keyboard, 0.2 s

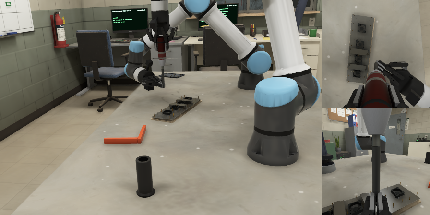R -20 357 1450, 56 10 -82, -83 0 -56, 2. L -7 177 1431, 0 100 1, -94 0 35, 36. Camera 463, -2 31 95, 100 5 0

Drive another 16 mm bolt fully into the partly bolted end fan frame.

R> z15 L> x10
